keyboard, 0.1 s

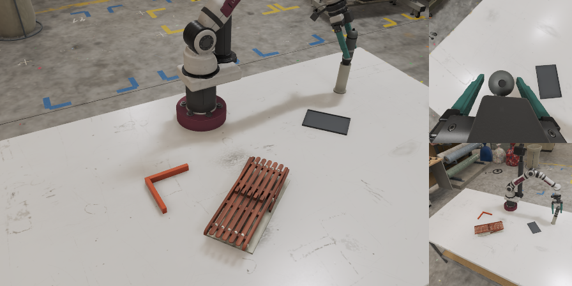R 475 660 1328, 41 88 -24, -51 0 -86, 72. Camera 827, 0 63 78, 100 0 0

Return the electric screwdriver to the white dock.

> a9 r6 w6
